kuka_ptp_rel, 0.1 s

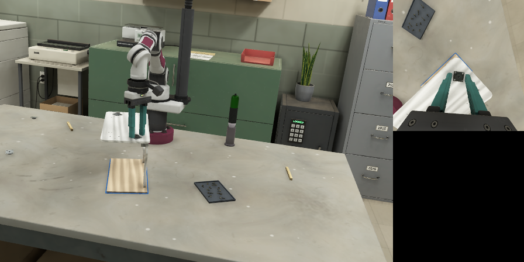R joints -8 49 50 -27 96 98, 525 82 207, 1 2 -100, 87 -49 0, 32. Camera 1778 473 669, -94 -15 -32, -19 98 9

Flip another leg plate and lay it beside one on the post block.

PTP_REL {A1 0.09, A2 -0.36, A3 -1.18, A4 -0.39, A5 0.64, A6 -0.83}
